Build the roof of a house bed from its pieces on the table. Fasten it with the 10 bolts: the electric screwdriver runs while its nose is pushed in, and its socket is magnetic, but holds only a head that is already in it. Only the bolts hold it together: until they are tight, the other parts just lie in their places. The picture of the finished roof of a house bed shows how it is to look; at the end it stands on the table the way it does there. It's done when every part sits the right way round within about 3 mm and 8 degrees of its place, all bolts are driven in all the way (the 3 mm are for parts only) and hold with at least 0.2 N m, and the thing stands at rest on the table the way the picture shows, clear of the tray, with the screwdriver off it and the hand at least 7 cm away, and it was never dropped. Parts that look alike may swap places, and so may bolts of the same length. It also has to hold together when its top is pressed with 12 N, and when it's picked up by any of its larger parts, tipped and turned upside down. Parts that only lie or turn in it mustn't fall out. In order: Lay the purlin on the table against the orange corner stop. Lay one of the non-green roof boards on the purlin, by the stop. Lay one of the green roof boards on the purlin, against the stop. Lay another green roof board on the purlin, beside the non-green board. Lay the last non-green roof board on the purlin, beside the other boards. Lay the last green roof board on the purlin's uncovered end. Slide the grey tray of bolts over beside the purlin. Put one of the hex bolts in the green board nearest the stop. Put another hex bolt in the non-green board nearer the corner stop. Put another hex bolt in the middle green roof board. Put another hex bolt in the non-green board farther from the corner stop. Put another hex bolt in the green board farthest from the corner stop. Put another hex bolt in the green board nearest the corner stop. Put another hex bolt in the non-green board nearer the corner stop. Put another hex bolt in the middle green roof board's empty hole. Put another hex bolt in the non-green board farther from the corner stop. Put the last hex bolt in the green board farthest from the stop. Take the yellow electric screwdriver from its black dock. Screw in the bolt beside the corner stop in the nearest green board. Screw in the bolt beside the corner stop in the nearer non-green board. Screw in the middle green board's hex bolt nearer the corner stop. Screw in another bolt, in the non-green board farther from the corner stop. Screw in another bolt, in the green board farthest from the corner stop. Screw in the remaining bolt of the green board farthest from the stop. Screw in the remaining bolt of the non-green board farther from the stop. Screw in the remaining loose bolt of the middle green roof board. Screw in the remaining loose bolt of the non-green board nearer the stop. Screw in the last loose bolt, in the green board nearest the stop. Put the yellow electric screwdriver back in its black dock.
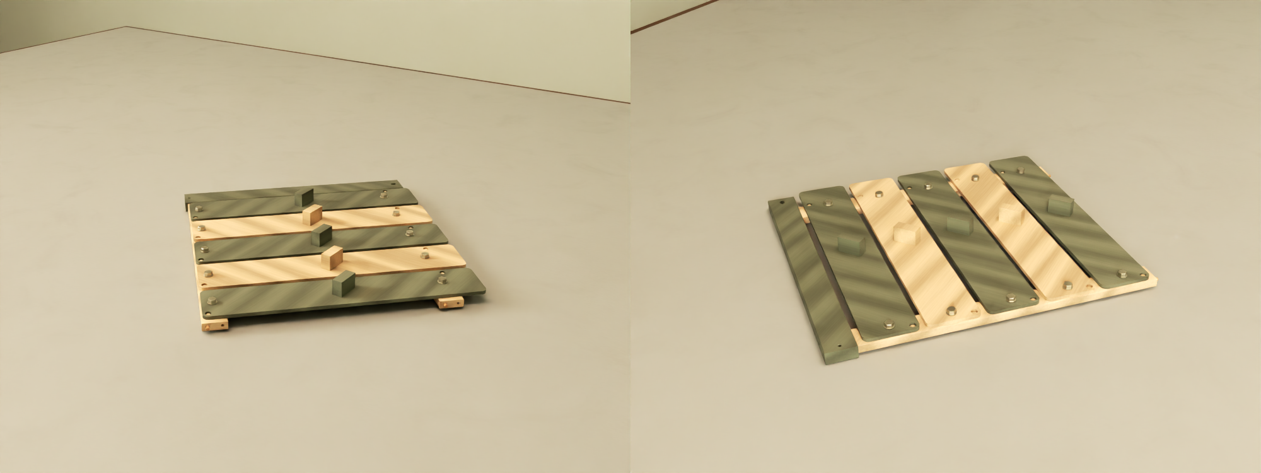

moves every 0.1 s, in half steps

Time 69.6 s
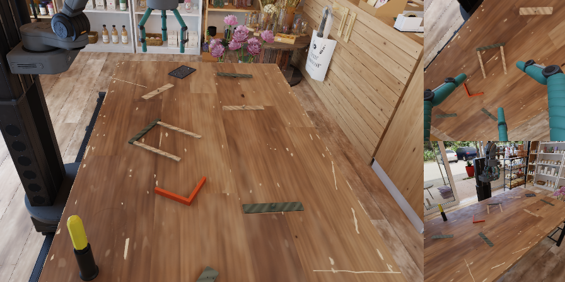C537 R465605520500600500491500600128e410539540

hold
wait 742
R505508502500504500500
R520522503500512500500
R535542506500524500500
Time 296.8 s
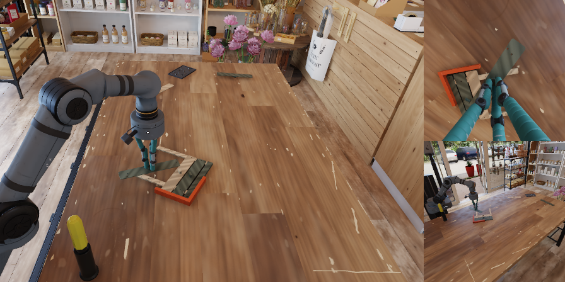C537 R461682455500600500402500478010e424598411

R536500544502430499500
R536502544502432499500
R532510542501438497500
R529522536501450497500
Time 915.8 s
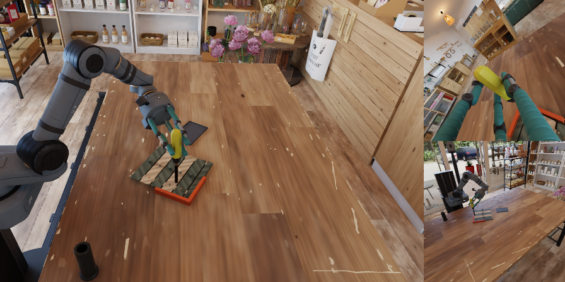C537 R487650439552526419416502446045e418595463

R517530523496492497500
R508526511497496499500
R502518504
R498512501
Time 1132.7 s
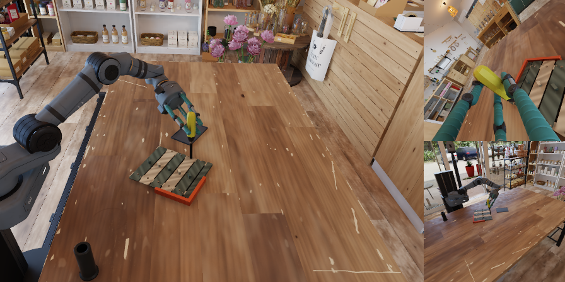C537 R495661480557531424419508442045e418614495

R492510456529502495500
R490512460528502494500
R489516463527504495500
R491516466523504496500
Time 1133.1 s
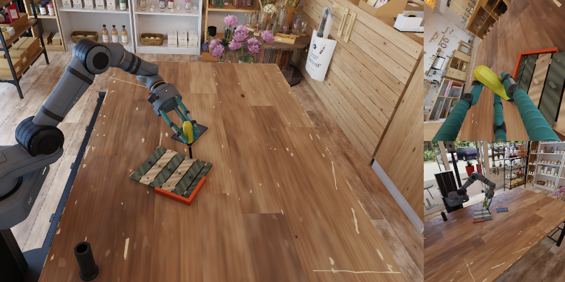C537 R493663471559545433420526446045e415600483

R494508476518502499500
R497500486507502501500
R500492496501502502500
R501488497
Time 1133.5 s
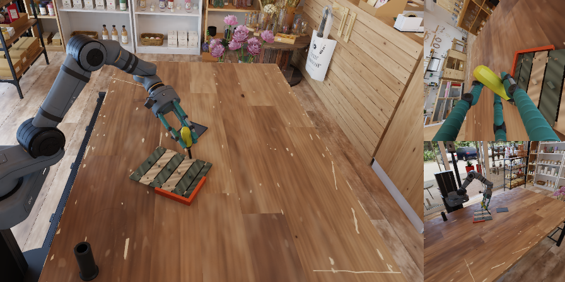C537 R492663468559551437419531450045e414596477

hold
R500496500
hold
hold
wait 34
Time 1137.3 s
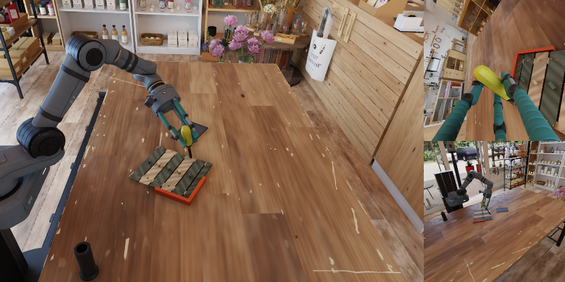C537 R492662467559550437419531450045e414596477

R506494506494500501500
R513486516483500502500
R523482526473500505500
R531480531467498507500
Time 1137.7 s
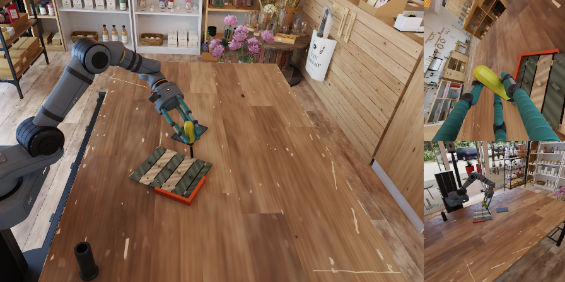C537 R495660471557545431418522447045e417601483

R533484532466498505500
R535488531468498504500
R530494525474498503500
R521496518483498502500
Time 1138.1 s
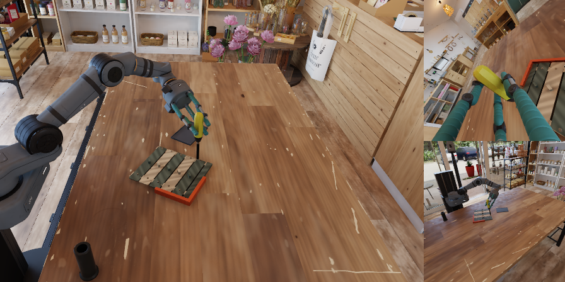C537 R502658477555530422418506444045e423618493

R515498510489498501500
R509500509493498499500
R506500506494500501500
R503498505496500500500
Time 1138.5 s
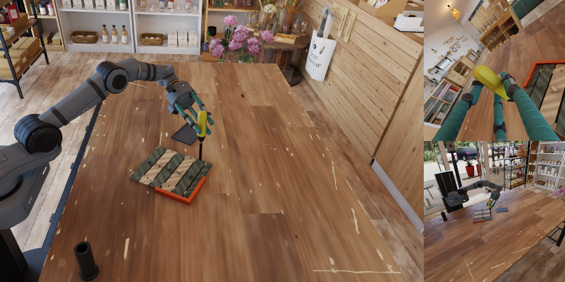C537 R504658479555526421418501443045e424625496

R501498502
hold
hold
hold
R500500500
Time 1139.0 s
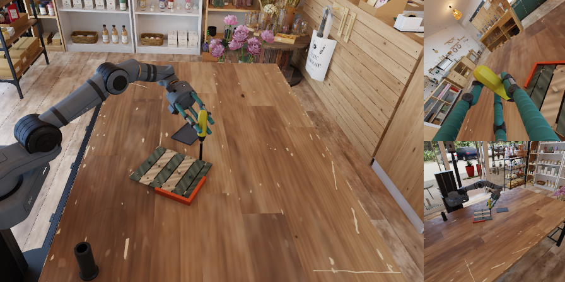C537 R505658479556525421418501443045e424625496

hold
hold
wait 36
R498500501
R498504501
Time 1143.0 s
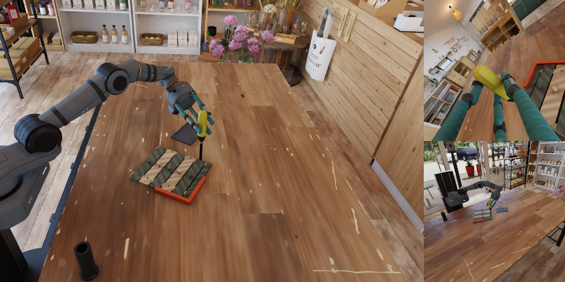C537 R505658479556525421418501443045e424625496

R498508501
R500508500
R499508498
R500510500
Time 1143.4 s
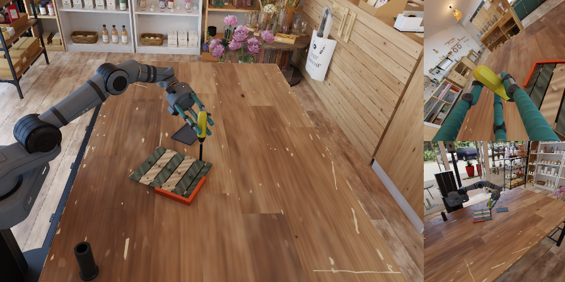C537 R504659479556524421418501442045e424626496

hold
hold
hold
hold
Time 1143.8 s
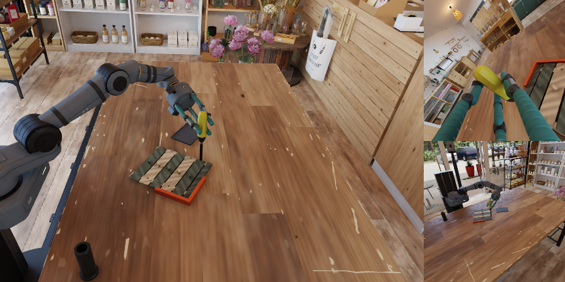C537 R505659480556524421418502442045e424626497

hold
R500508500
hold
hold
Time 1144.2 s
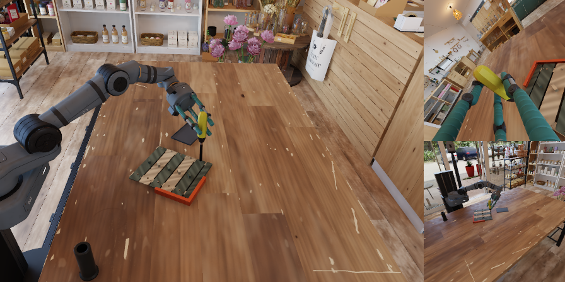C537 R505660480556524421418501443045e425627497

hold
hold
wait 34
R499510498
R499516498
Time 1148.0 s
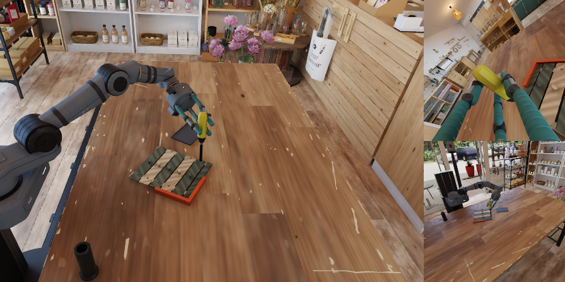C537 R505660480556524421418501443045e425626497

R500520500
R500522500
R499524498
R501528497
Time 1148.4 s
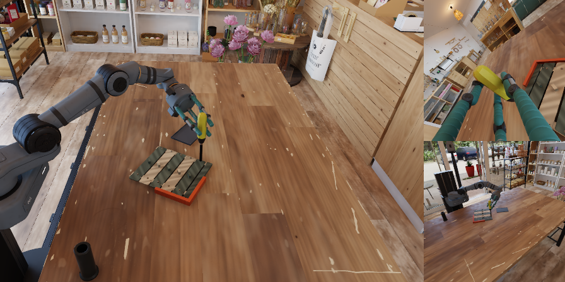C537 R504661480557524421419502442045e425627497

R501530497
hold
R501532497
hold
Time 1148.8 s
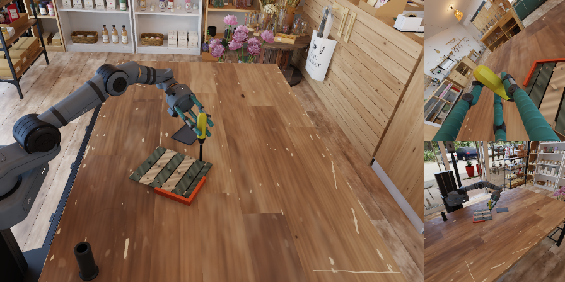C537 R504661480557524421419502442045e425627497

hold
hold
R503532496
hold
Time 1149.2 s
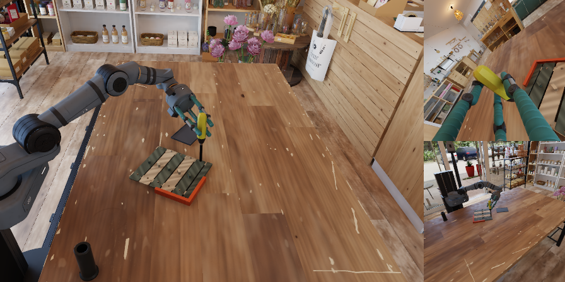C537 R504661480557524421419501442045e425627497

R501532497
R501532497
hold
hold
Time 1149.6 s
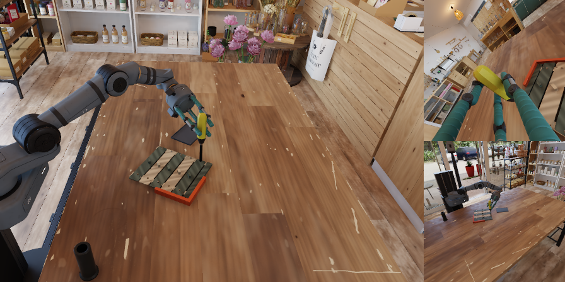C537 R504661480557523421419501442045e425628497

R501534497
hold
R503532496
R503532496
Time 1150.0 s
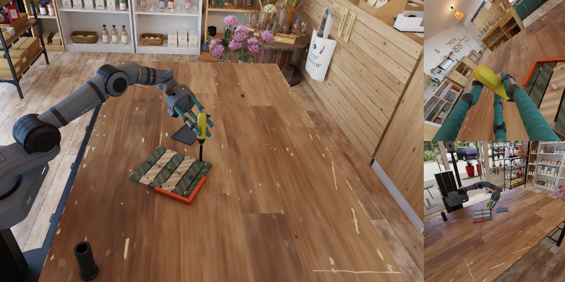C537 R504661480557523421419501442045e425628497

hold
R501532497
hold
hold
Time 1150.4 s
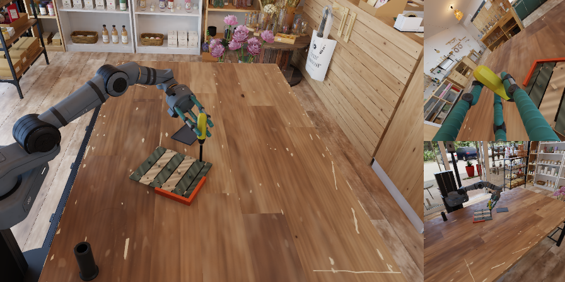C537 R504661480557524421419501442045e425628497

R501534497
hold
R501532497
hold
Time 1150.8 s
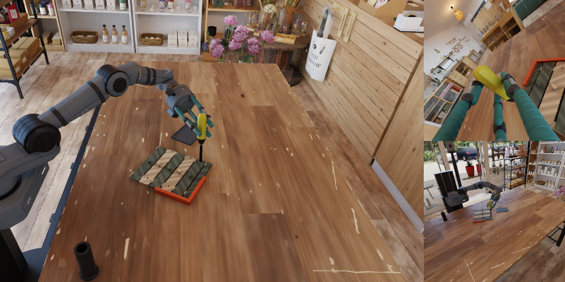C537 R504661480557523421419501442045e425628497

hold
R501532497
R501534497
hold
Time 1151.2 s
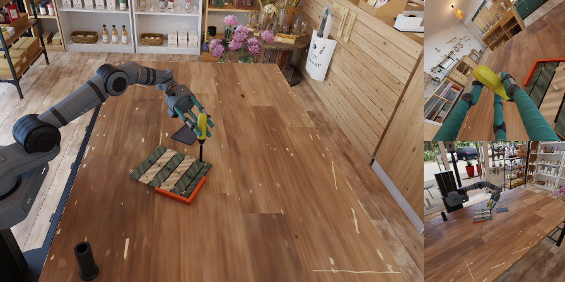C537 R504661480557523422419501441045e425627497

R501532497
hold
hold
R501534497
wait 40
R501528497
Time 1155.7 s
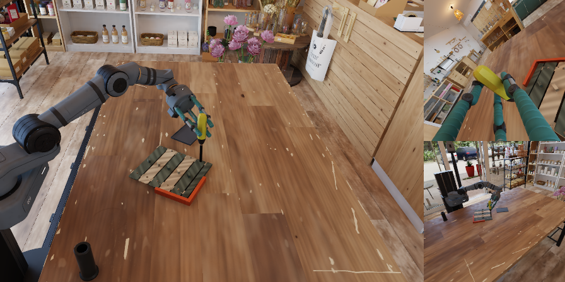C537 R504661480557523421419501442045e425628497

R501520497
R501510497
R499500498
R491496500500500496500
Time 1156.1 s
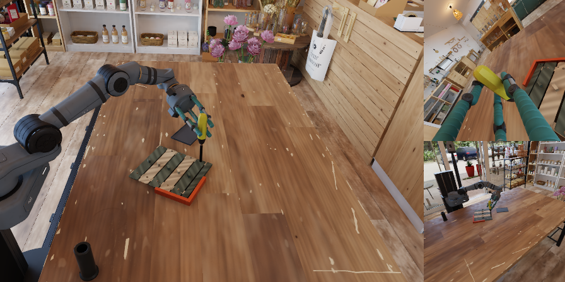C537 R505661480556524421418501442045e425627497

R478498501499500485500
R464500501498502476500
R459502500501502472500
R456506499500502470500
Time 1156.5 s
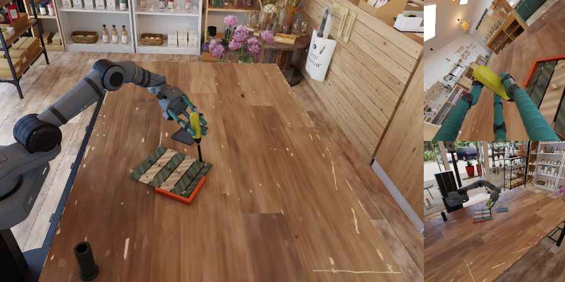C537 R498660480560513421420515441045e420623498

R454510500499504469500
R457512501500504470500
R468510499500502479500
R481502499501502490500
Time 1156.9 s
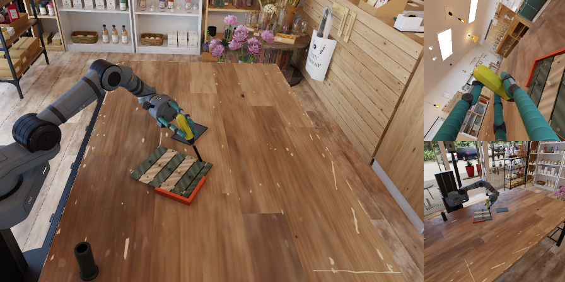C537 R490662480562497421426533441045e417626502

R491494500
R496490502
R499492503
hold
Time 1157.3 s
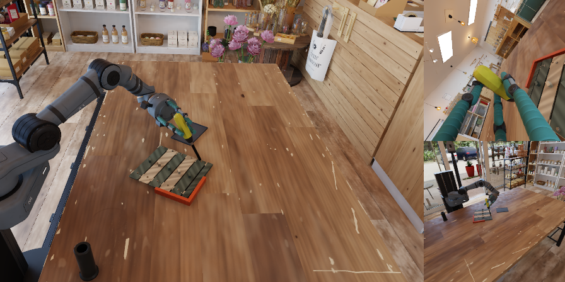C537 R488661480561498421426533442045e417625503

R500500500
hold
hold
hold
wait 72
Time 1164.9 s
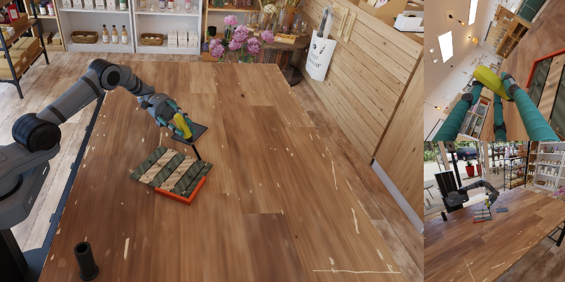C537 R488661481561498421426533442045e417625503

R500492500
R500476500
R497460495502502499500
R494450485503504501500
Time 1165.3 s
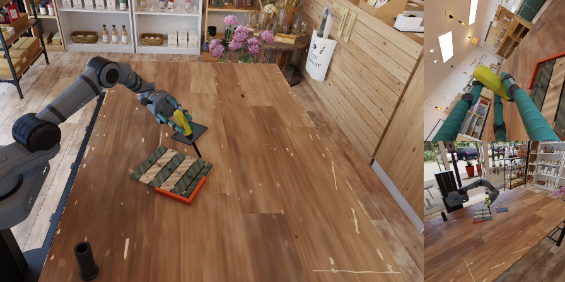C537 R488656480561498420426534442045e416622501

R486450467505506504500
R472460440511512508500
R461468421515516510500
R456474412515520510500
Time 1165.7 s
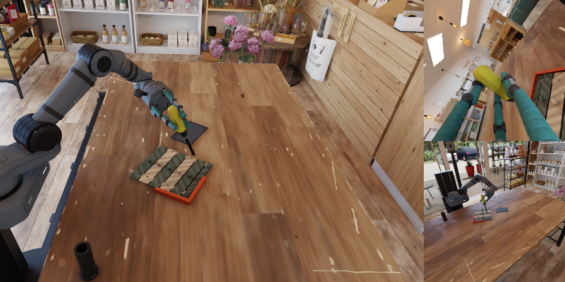C537 R483647468555508417420533451045e413607492

R455478410513522511500
R456478412513522511500
R458478411512522509500
R456476408510524510500
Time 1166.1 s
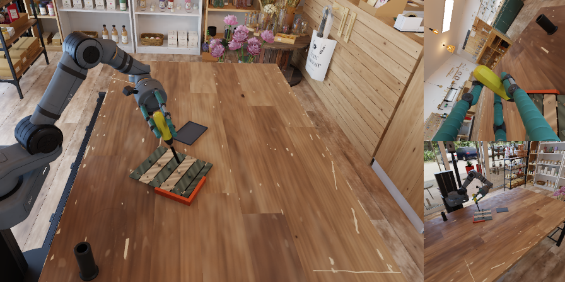C537 R473642449540520411411531467045e410594479

R456476408508524511500
R457476409508524511500
R458474411508524510500
R457474414506524511500
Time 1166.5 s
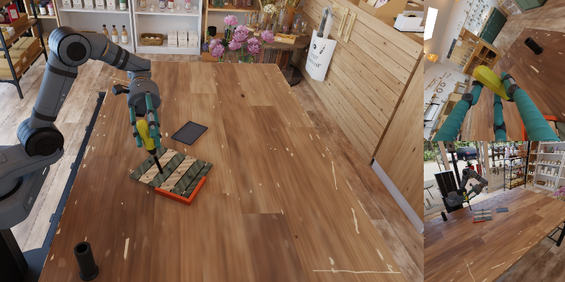C537 R464637428522530407404525485045e407587464

R457474414506524511500
R458474411503524510500
R457476409501524511500
R454478409501524511500
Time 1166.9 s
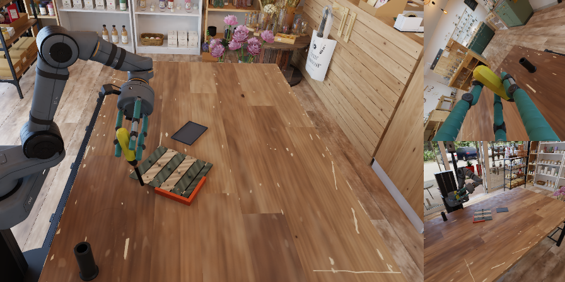C537 R454632408503534406401517503045e405583452

R454476409500524509500
R456476408499524510500
R457478409497524511500
R456484412495524512500
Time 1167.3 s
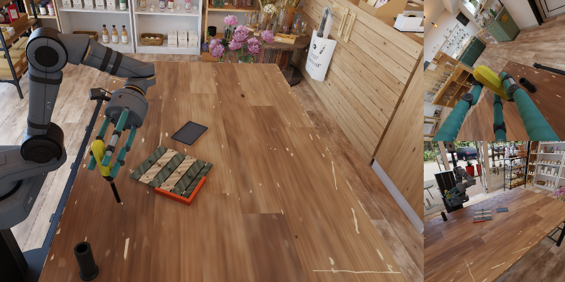C537 R444627388483534407403509521045e404581442

R455490413495524512500
R456498412492524511500
R461506421494520510500
R468516438495516507500
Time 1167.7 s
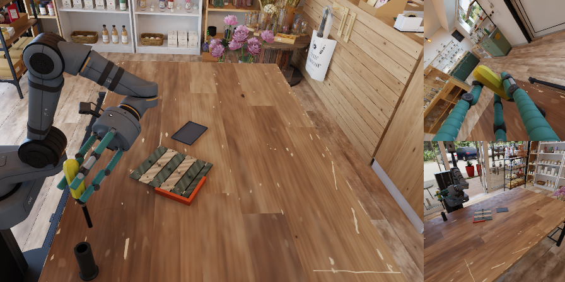C537 R435627369464528411408502538045e408581433

R478522460496510505500
R489528481
R498526496
hold
